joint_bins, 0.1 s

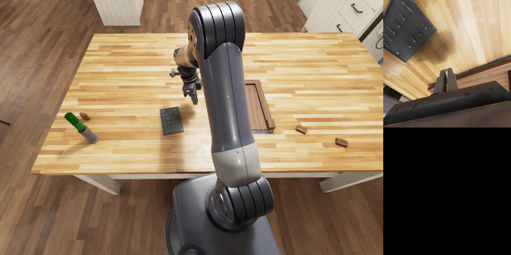R joints -5 51 77 -10 64 -57, 527 5 829, -19 -16 -97, 90 -41 -11, 6. Torso joints 471. Base. Camera 8 139 1480, 50 -11 -86, -22 -98 0

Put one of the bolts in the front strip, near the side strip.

142 128 127 147 117 120 0 128 128 128 128
